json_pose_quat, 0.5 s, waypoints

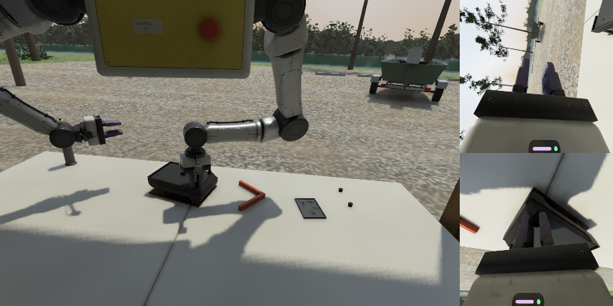R 151 -32 848, -1 0 -100, -26 96 1, 14. L 317 250 995, 43 -90 0, 0 0 -100, 26. Base. Camera -604 -33 1287, 91 -14 -40, -14 -99 3
{"right": {"position": [0.151, -0.032, 0.848], "rotation": [0.006, 0.133, -0.991, -0.003], "gripper": 0.014}, "left": {"position": [0.317, 0.250, 0.995], "rotation": [0.153, -0.155, 0.689, -0.692], "gripper": 0.026}, "base": [0.000, 0.000, 0.000]}

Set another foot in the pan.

{"right": {"position": [0.150, -0.032, 0.845], "rotation": [0.006, 0.133, -0.991, -0.006], "gripper": 0.000}, "left": {"position": [0.317, 0.251, 0.995], "rotation": [0.153, -0.156, 0.689, -0.691]}}
